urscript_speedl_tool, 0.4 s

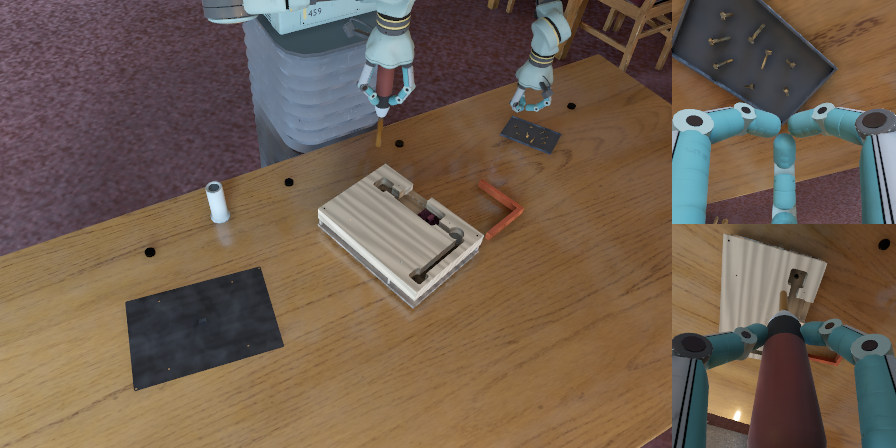R 105 659 877, -1 100 0, 89 0 45, 26, tips 0 -22 145, 20 12 146, -15 9 144. L 529 931 1188, 0 100 0, -82 0 -58, 8, tips 0 12 132, 10 -6 132, -11 -6 132. Base. Camera 1002, 1 77 64, 100 -1 0

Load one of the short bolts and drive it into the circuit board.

speedl(in_tool([-0.068, 0.179, -0.039, 0.00, -0.01, 0.13]), a=5) # right
rq_move(235) # right
set_thumb([0.000, 0.000, 0.000]) # right
set_index([0.000, 0.000, 0.000]) # right
set_middle([0.000, 0.000, 0.000]) # right
speedl(in_tool([-0.011, -0.002, 0.018, 0.00, 0.00, -0.15]), a=5) # left
rq_move(240) # left
set_thumb([0.000, 0.000, 0.000]) # left
set_index([0.000, 0.000, 0.000]) # left
set_middle([0.000, 0.000, 0.000]) # left
set_base([0.000, 0.000, 0.000])
